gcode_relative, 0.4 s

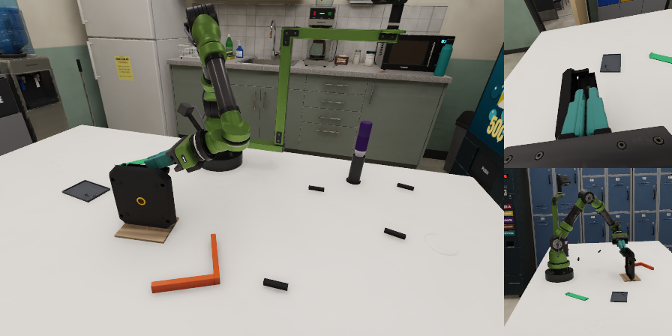R 378 -19 171, 11 -91 -40, -99 -11 -1, 6. Camera 877 353 468, -86 -22 -47, -26 96 3

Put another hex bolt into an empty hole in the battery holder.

G91 G1 X0.0 Y0.0 Z-2.5 A0.0 B0.0 C0.0 S5.1
